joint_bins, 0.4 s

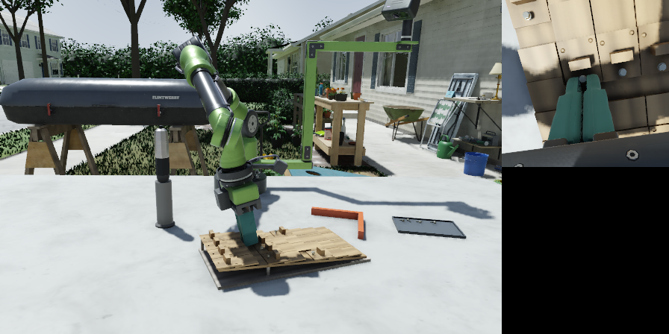R joints 32 49 44 89 -43 68 69, 466 20 44, -6 20 -98, 95 32 0, 6. Camera 1157 4 359, -97 2 -24, 2 100 1

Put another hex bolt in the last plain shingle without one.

128 129 128 127 128 128 127 57
